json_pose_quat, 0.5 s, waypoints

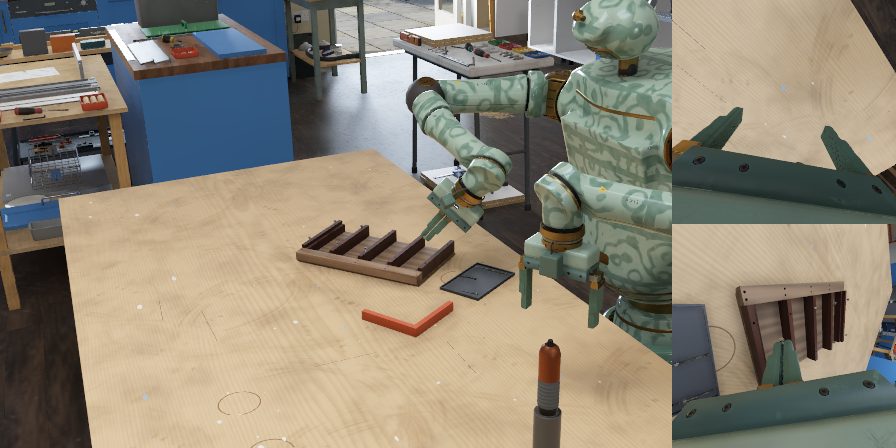R 481 -167 853, 46 -45 -77, 56 -52 64, 2. L 471 329 902, 0 0 -100, -50 86 0, 110. Base. Camera 1199 1435 1598, -28 -88 -38, -94 32 -6
{"right": {"position": [0.481, -0.167, 0.853], "rotation": [0.316, 0.863, 0.373, 0.130], "gripper": 0.002}, "left": {"position": [0.471, 0.329, 0.902], "rotation": [0.000, 0.261, -0.965, -0.001], "gripper": 0.110}, "base": [0.000, 0.000, 0.000]}

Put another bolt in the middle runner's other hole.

{"right": {"position": [0.488, -0.211, 0.858], "rotation": [0.311, 0.900, 0.130, 0.275], "gripper": 0.000}, "left": {"position": [0.471, 0.330, 0.902]}}
